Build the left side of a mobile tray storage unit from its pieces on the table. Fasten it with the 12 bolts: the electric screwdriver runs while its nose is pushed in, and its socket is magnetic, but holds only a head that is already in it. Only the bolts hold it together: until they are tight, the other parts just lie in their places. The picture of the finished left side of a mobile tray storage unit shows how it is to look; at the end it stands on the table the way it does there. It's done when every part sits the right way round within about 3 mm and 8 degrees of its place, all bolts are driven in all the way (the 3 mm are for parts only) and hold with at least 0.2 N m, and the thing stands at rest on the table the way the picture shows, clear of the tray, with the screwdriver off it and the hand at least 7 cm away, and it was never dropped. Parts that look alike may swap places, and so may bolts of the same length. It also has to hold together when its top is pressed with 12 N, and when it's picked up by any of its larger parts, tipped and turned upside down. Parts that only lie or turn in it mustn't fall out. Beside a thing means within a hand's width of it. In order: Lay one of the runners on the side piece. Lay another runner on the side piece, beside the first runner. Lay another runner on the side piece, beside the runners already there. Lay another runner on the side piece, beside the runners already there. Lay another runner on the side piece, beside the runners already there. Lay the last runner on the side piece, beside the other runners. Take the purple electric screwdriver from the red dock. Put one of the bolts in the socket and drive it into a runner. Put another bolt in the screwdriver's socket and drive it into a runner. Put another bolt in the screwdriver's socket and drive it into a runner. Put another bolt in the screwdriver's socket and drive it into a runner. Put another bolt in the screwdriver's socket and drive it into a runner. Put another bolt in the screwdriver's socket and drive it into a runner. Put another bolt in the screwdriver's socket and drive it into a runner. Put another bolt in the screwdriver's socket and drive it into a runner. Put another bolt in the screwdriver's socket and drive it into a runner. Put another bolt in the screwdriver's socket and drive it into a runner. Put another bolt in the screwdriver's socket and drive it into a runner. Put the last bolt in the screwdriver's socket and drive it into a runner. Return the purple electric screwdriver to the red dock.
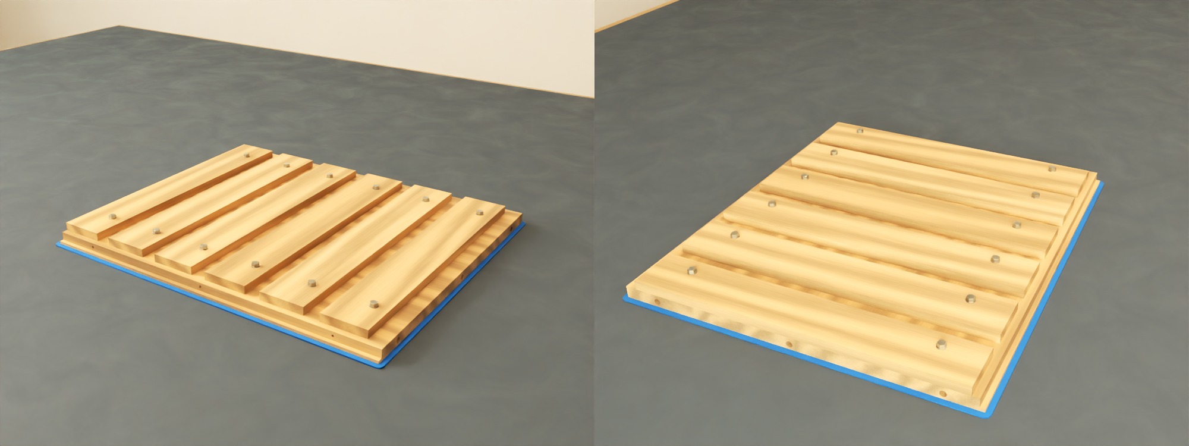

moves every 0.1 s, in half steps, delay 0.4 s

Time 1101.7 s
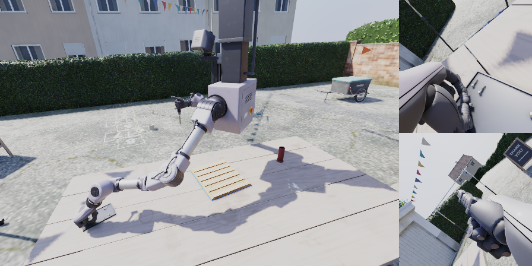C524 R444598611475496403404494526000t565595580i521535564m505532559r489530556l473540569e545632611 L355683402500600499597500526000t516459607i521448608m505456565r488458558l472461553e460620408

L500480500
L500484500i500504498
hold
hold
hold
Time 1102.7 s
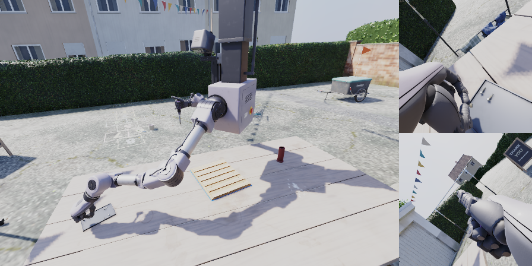C524 R444598611475496403404494526000t565595580i521535564m505532559r489530556l473540569e545632611 L355675402500600499597500526000t515459608i521449609m505456567r488458559l473461554e461615403

hold
hold
hold
hold
hold
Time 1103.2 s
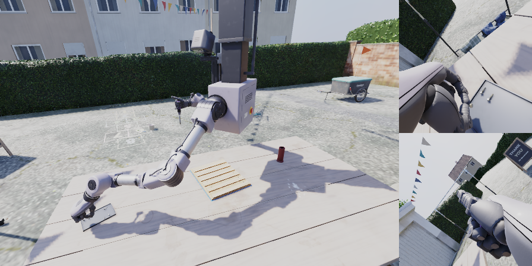C524 R444598611475496403404494526000t565595580i521535564m505532559r489530556l473540569e545632611 L355675402500600499597500526000t515459607i521449609m505456567r488458559l473461554e461615403

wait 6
Lt502498499
hold
hold
hold
hold
hold
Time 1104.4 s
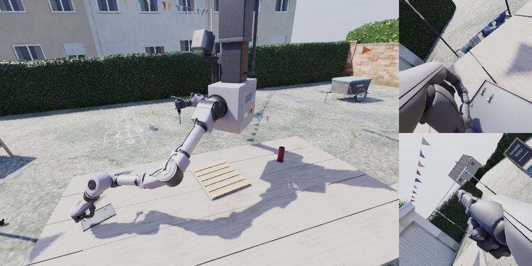C524 R444598611475496403404494526000t565595580i521535564m505532559r489530556l473540569e545632611 L355675402500600499597500526000t516459607i521449609m505456567r488458559l473461554e461615403

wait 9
Lt501498499i500503497
hold
R499498498 L501498506502500499500
R496498493502498500500 L503498519505502497500
R495498488 L509496537509504496500
R493500488500498500500 L517494556514504493500t501498500
R490500483500496500500 L523492574517506490500
R483498475500494498500 L529492593522508487500
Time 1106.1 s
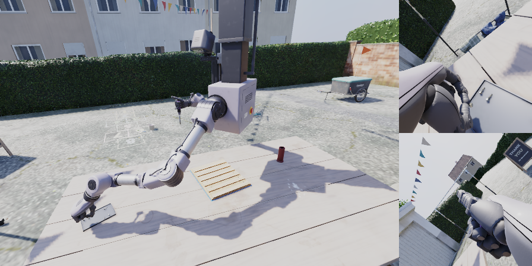C524 R444598611475496403403493525000t565595580i521535564m505532559r489530556l473540569e544632610 L356675404501600501597499525000t516459607i521449609m505456567r488458559l473461554e460615403

R479496468502492499500 L530492604525508483500
R479496468502492500500 L531492602527508484500
R479496466502492500500 L531492602526510486500
R477498461502492500500 L533492603526510486500
R474498456502492500500 L532492605527508484500
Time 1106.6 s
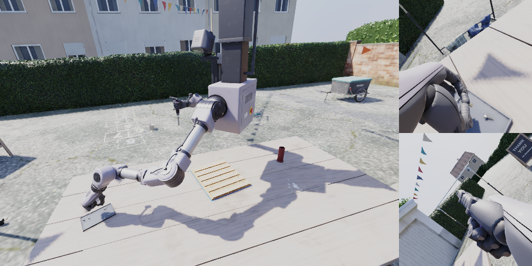C524 R440598605479496402402494521000t565595580i521535564m505532559r489530556l473540569e539633607 L363673425511598516597486519000t516459607i521448609m505456567r488458559l473461554e462615402

R472496456502490500500 L530492606527508484500
R474496455502490499500 L528492606525508483500
R473496452502490499500 L530492604524510485500
R475498453502490499500 L529492600524510485500
R473498452502490500500 L529494602526508486500
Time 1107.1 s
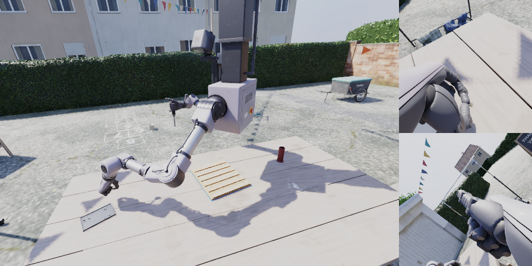C524 R434597595487496401401493513000t565595580i521535564m505532559r489530556l473540569e529634599 L372671452525590536595471507000t516459607i521448609m505456567r488458559l473461554e461620407

R472498454500492500500 L528494604526508486500
R474498455502492500500 L531496600524508485500
R474500456502490500500 L532494596524508485500
R470498454502490500500 L533494601526508486500
R471500458502492499500 L531494602526508486500
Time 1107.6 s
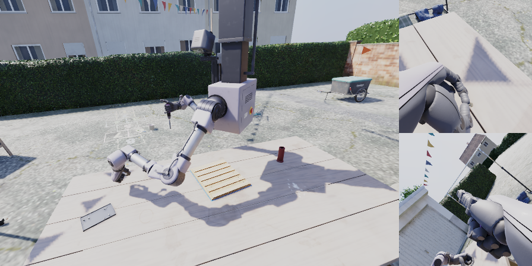C524 R427597581497496400400494503000t565595580i521535564m505532559r489530556l473540569e518634590 L382668482541574553590457490000t516459607i521448609m505456567r488458559l473461554e460630420

R478502464502492499500 L533494603524508485500
R483504469502494500500 L534496607524508485500
R482504473502494500500 L534498607524508485500
R485504478 L532498605524508485500
R488506483502496500500 L532496605524508485500
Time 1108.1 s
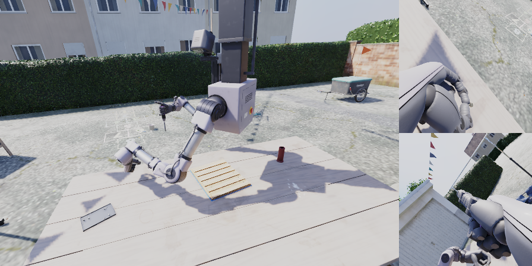C524 R420598570505496400400494495000t565595580i521535564m505532559r489530556l473540569e510631582 L391666509554555564582450473000t516459607i521448609m505456567r488458559l473461554e461638436

R493508488 L531496608526508486500
R494508492 L529496610524508485500
R496508493 L527498609524508485500
R497506497 L526498605524508487500
R498506500 L528498604524508487500
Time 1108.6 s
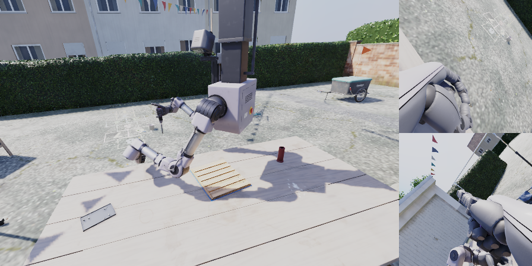C524 R417599566509496400401494491000t565595580i521535564m505532559r489530556l473540569e506629578 L400665533564534569573447458000t516459607i521448609m505456567r488458559l473461554e463643457

R500504500 L531496602524508487500
R500504500 L533494603524508485500
R500502500500498500500 L532494598522506487500
L528492587519506488500
L522490571516504492500
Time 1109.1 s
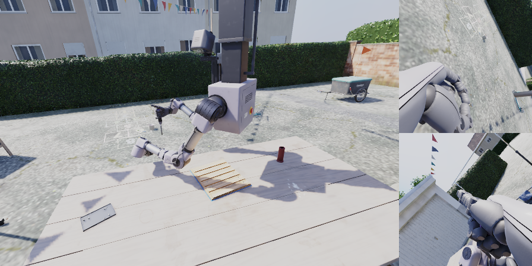C524 R417601565509496400401494492000t565595580i521535564m505532559r489530556l473540569e506629577 L409663564573507568561450439000t516459607i521448609m505456567r488458559l473461554e463642477

L511488546510502494500
R500498500 L504490524505500497500
L502494509
Li500504497
L500498500
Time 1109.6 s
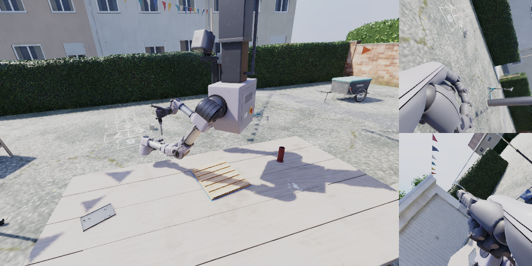C524 R417601565510496401401494491000t565595580i521535564m505532559r489530556l473540569e506629577 L415660581576492564554454430000t516459607i521448609m505456567r488458559l473461554e461636491

hold
hold
hold
B499498506
B496495518
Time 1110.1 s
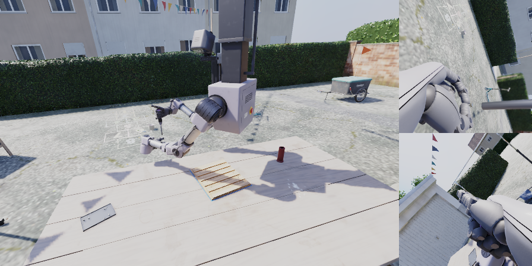C524 R417601565510496401401494491000t565595580i521535564m505532559r489530556l473540569e506629578 L415659583576491564554454430000t516459607i521448609m505456567r488458559l473461554e461636492

B492490533
B488486548
L502502499 B485482560
B484480569
B483478574
B482477576
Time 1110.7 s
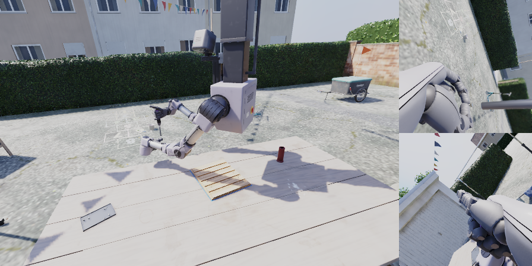C524 R416601553520496402402494480000t565595580i521535564m505532559r489530556l473540569e504629576 L413659571569491572561454436000t516459607i521448609m505456567r488458559l473461554e466636487

B483478574
B484479570
B486482561
B488485551
B491489538
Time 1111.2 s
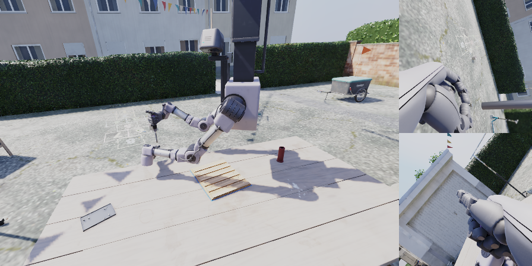C524 R420601527543496410410494457000t565595580i521535564m505532559r489530556l473540569e499629569 L413659543549491586575454452000t516459607i521448609m505456567r488458559l473461554e487636473

B494493524
B497497511
B496498511
B492498522
B487495538
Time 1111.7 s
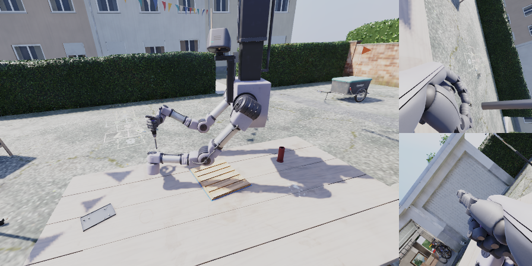C524 R426601509558496418418494443000t565595580i521535564m505532559r489530556l473540569e497629565 L416659524534491594582454466000t516459607i521448609m505456567r488458559l473461554e501636468

B481493553
B477491563
B475490571
B474489574
B473488576
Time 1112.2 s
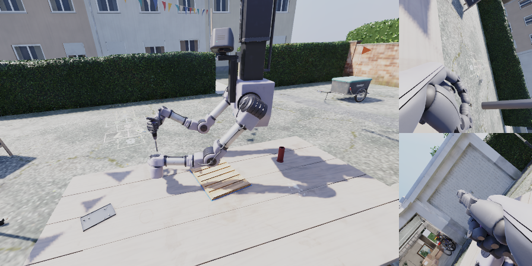C524 R432601497565496424424494435000t565595580i521535564m505532559r489530556l473540569e498629559 L421659511525491596585454474000t516459607i521448609m505456567r488458559l473461554e511636464

B474489574
B476490569
B479491560
B483493548
B488495536
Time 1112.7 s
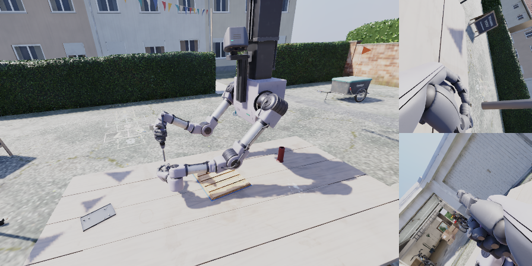C524 R456601469583496444444494417000t565595580i521535564m505532559r489530556l473540569e502629546 L441659479499491600589454497000t516459607i521448609m505456567r488458559l473461554e540636457

B493497520
B497499510
B496501512
B491502525
B484503541
